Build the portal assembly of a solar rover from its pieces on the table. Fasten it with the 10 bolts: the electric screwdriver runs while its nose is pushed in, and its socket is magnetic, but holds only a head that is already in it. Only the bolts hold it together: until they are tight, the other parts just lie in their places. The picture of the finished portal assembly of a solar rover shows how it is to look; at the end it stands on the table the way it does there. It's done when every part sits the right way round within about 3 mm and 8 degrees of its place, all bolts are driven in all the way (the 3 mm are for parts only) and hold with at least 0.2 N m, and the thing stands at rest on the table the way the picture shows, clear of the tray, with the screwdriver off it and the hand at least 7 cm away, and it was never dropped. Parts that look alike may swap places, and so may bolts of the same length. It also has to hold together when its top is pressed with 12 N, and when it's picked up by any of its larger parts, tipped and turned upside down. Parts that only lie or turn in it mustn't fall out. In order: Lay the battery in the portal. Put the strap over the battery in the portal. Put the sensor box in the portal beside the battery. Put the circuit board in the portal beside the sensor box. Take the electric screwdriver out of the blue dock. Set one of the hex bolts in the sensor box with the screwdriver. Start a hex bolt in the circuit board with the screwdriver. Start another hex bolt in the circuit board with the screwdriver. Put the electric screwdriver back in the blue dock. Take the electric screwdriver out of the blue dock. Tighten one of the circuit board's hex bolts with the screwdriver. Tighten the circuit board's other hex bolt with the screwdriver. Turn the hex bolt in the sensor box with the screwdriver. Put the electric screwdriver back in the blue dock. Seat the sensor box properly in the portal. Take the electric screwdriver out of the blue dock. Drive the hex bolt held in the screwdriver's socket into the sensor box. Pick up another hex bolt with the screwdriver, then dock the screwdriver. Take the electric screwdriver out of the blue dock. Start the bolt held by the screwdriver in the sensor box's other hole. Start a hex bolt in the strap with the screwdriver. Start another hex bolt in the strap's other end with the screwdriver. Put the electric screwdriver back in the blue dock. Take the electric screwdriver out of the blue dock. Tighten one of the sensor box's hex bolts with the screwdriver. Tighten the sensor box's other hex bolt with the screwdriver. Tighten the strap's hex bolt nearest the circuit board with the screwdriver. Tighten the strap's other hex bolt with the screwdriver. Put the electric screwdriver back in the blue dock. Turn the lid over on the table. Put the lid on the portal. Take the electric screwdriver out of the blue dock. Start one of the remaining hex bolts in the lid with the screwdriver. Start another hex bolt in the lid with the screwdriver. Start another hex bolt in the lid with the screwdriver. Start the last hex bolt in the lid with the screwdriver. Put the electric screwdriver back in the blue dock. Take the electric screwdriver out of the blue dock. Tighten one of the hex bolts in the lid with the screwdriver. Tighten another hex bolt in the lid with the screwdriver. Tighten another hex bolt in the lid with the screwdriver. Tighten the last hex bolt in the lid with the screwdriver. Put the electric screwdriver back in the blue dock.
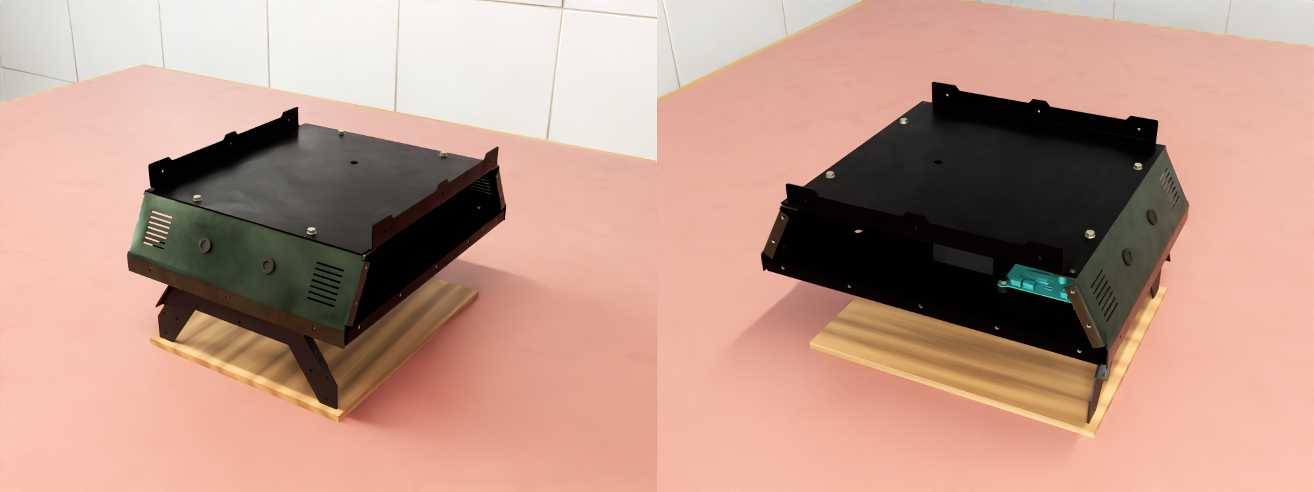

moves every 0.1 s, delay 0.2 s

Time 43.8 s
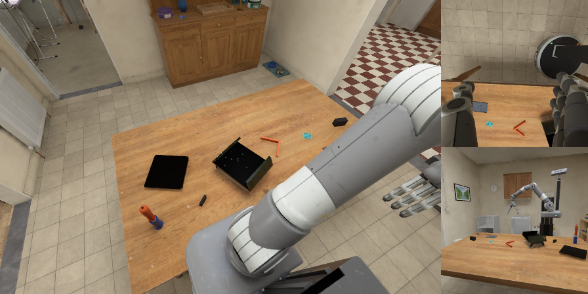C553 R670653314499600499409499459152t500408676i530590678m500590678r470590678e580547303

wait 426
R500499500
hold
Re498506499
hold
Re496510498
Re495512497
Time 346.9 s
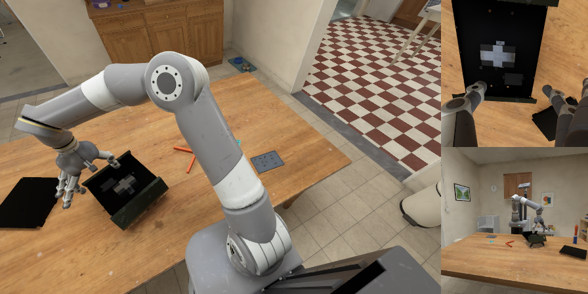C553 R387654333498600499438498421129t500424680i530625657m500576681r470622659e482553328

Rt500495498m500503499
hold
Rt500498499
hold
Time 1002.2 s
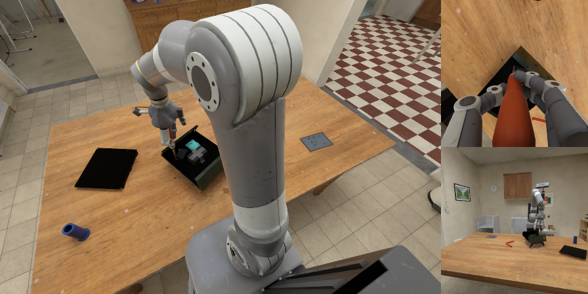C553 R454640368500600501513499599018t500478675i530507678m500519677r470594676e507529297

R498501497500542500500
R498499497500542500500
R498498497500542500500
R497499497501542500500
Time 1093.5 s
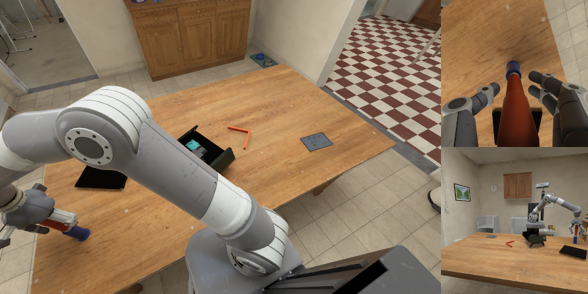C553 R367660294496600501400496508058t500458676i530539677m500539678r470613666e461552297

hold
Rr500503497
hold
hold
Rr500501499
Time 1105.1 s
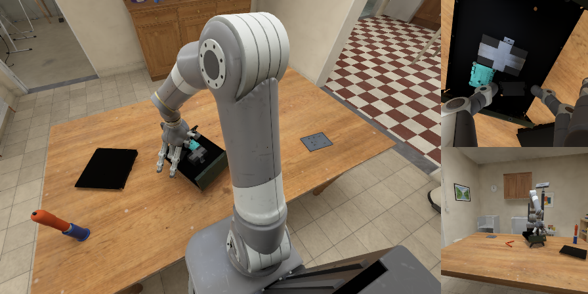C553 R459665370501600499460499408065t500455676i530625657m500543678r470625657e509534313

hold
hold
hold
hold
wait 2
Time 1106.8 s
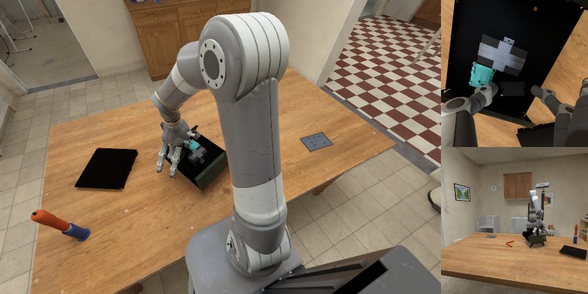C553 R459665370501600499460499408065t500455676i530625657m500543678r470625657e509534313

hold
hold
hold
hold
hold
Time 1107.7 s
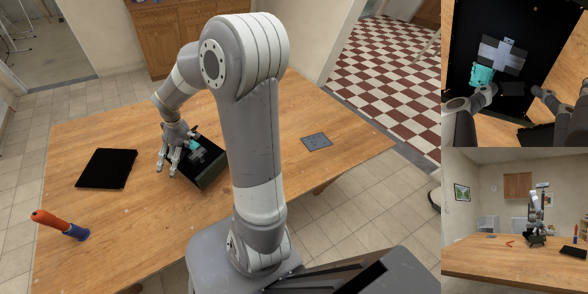C553 R459665370501600499460499408065t500455676i530625657m500543678r470625657e509534313

hold
hold
hold
hold
hold
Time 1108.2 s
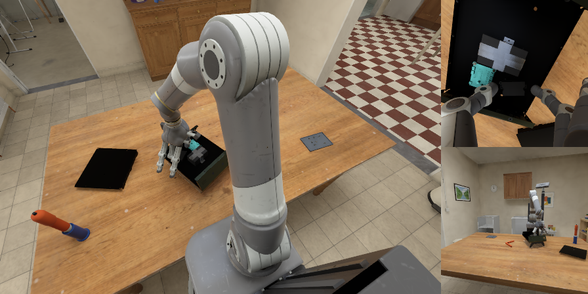C553 R459665370501600499460499408065t500455676i530625657m500543678r470625657e509534313

hold
hold
hold
hold
hold
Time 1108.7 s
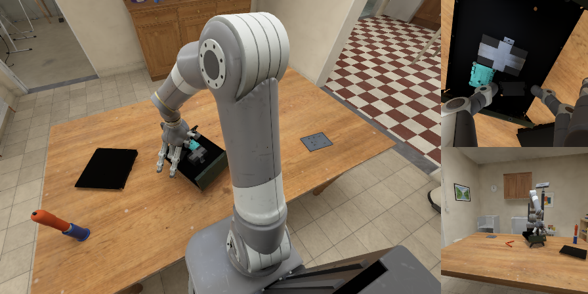C553 R459665370501600499460499408065t500455676i530625657m500543678r470625657e509534313

hold
hold
hold
hold
hold
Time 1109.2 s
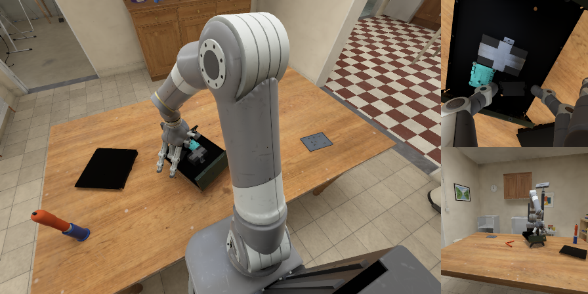C553 R459665370501600499460499408065t500455676i530625657m500543678r470625657e509534313

hold
hold
hold
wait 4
R500504500t500502500m500497500
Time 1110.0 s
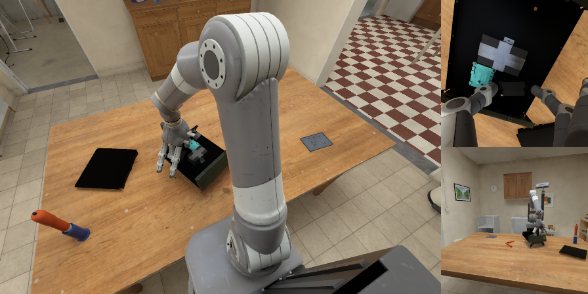C553 R459665370501600499460499408065t500455676i530625657m500543678r470625657e509534313

R499510498t500506499i500498502m500492499r500496503
R499511498t500510499i500494505m500486498r500493506
R500508499t500499500i500500499m500501500r500501499
R500505499i500502498m500506501
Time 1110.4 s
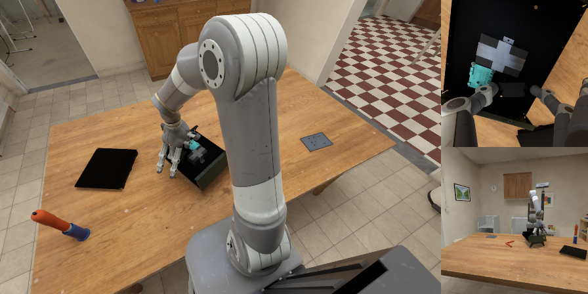C553 R458667369500600499460499408061t500457676i530624657m500540678r470624658e509534314

R499504499t500495500
R499504500t500498500
R500505500
R500504500
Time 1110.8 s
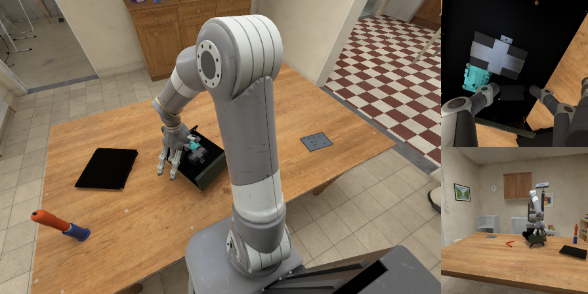C553 R458670369501600499460499408060t500457676i530624657m500541678r470624657e508535315

hold
hold
hold
hold
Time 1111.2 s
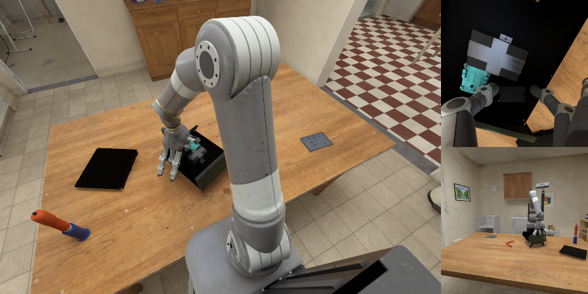C553 R458672369501600499460499408062t500456676i530625657m500541678r470624657e508536316

hold
hold
hold
hold
hold
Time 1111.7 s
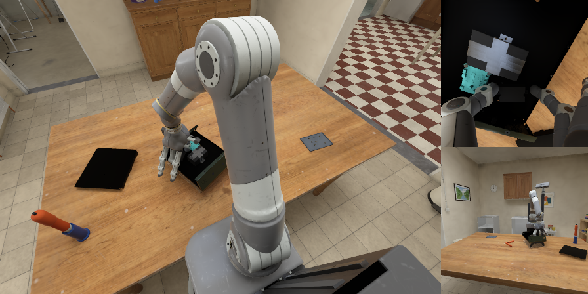C553 R458672369501600499460499408062t500456676i530625657m500541678r470624657e508536316

hold
hold
hold
hold
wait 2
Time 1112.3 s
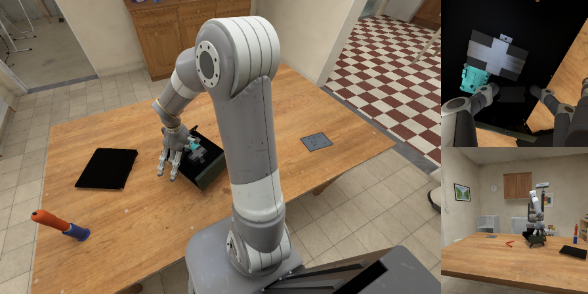C553 R458672369501600499460499408062t500456676i530625657m500541678r470624657e508536316

hold
hold
hold
hold
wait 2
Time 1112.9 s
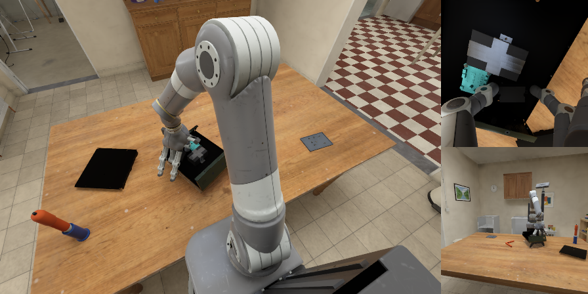C553 R458672369501600499460499408062t500456676i530625657m500541678r470624657e508536316

hold
hold
hold
hold
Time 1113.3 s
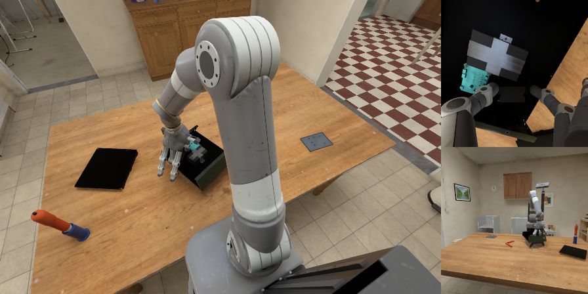C553 R458672369501600499460499408062t500456676i530625657m500541678r470624657e508536316

hold
hold
hold
hold
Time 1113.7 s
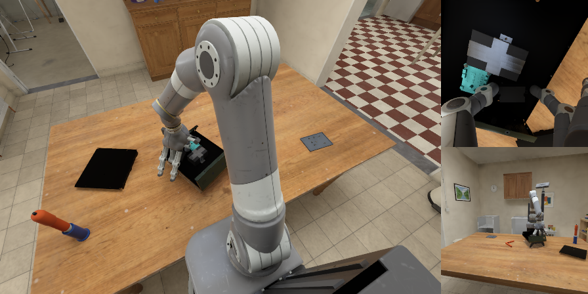C553 R458672369501600499460499408062t500456676i530625657m500541678r470624657e508536316

hold
hold
hold
hold
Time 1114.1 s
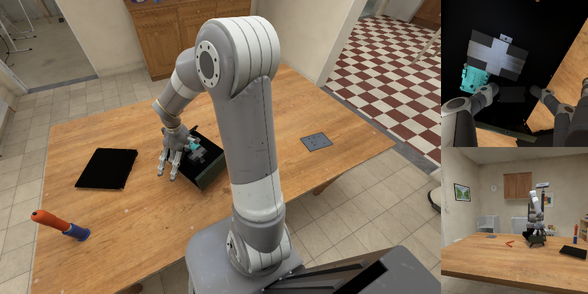C553 R458672369501600499460499408062t500456676i530625657m500541678r470624657e508536316

hold
hold
hold
hold
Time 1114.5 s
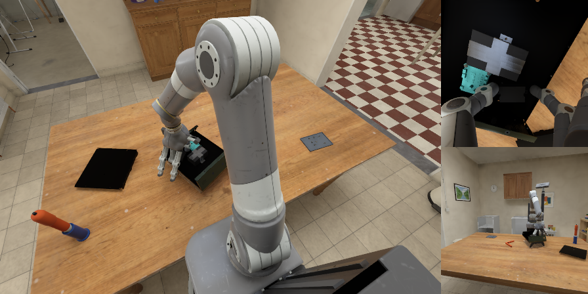C553 R458672369501600499460499408062t500456676i530625657m500541678r470624657e508536316

hold
hold
hold
hold
hold
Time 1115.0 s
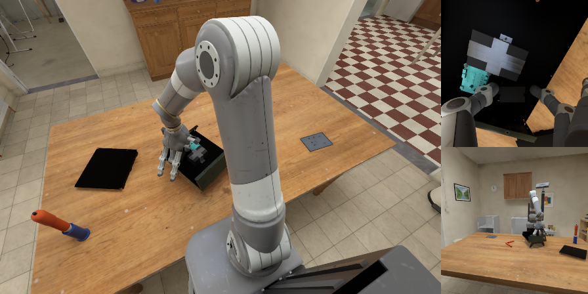C553 R458672369501600499460499408062t500456676i530625657m500541678r470624657e508536316

hold
hold
hold
hold
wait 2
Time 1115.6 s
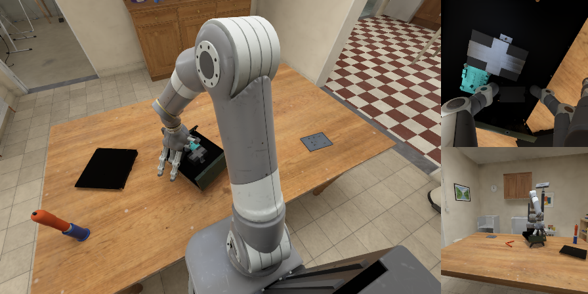C553 R458672369501600499460499408062t500456676i530625657m500541678r470624657e508536316

hold
Rt500506500m500494500
Rt500501500m500498500
Rt500505499i500497502m500492499r500498502
Rt500510498i500493506m500485497r500494505
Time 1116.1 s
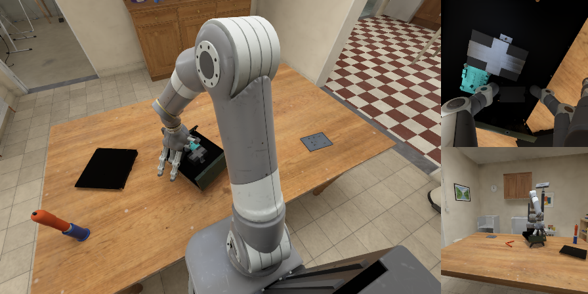C553 R458672369501600499460499408060t500457676i530625657m500540678r470624657e508536316

Rt500515497i500492506m500479495r500493506
Ri500492506r500492506
Rt500515497i500492506m500481495r500492506
Ri500492505r500492506
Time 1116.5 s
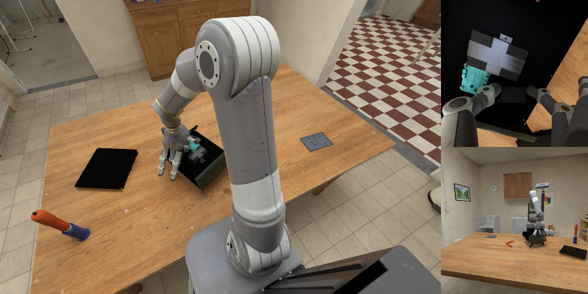C553 R458672369501600499460499408048t500462675i530619662m500533677r470620661e508536316

Ri500492505r500492505
Ri500492505r500492505
Ri500492505r500492505
Ri500492505r500492505
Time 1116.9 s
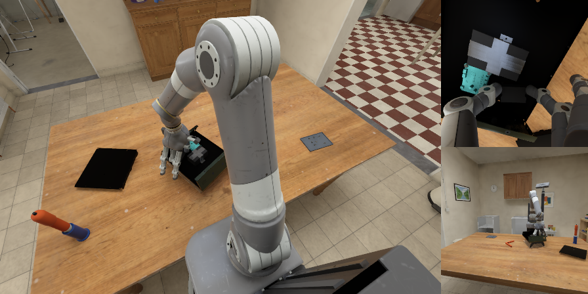C553 R458672369501600499460499408047t500463675i530609669m500533677r470610668e508536316

Ri500491504r500491504
Rr500494503
Ri500496502r500495502
R500499500
